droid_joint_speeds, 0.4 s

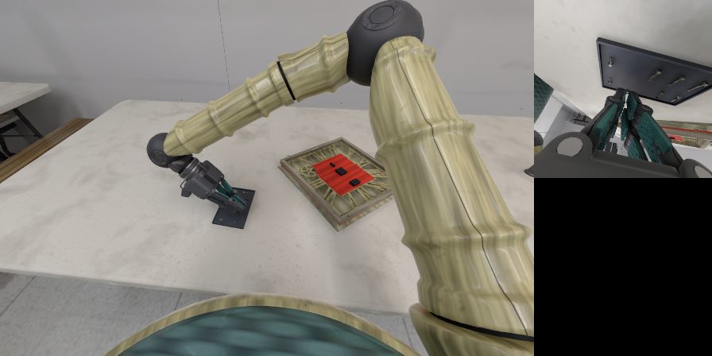R joints 118 -6 68 104 -53 -104 -165, 474 135 808, -11 -70 -71, 99 -15 0, 6. Torso joints 413. Base. Head 6 44. Camera 132 9 1265, 71 8 -70, 11 -99 0

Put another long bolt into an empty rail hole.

[0.20, 0.12, -0.05, -0.01, 0.10, 0.00, 0.28, 1.00, -0.001, 0.000, 0.000, 0.000, 0.00, 0.00]
